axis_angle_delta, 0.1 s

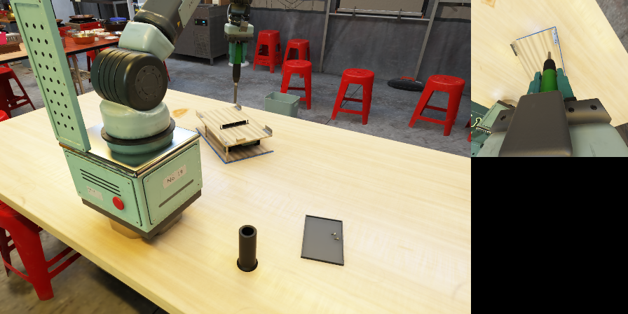R 583 74 284, -1 7 -100, 79 -61 -5, 30. Camera -430 -567 579, 72 46 -51, 54 -84 -1

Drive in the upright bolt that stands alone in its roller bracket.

position: 3.3 3.0 -0.2; rotation: -0.51 -0.17 0.84 4.2; gripper: 0.0
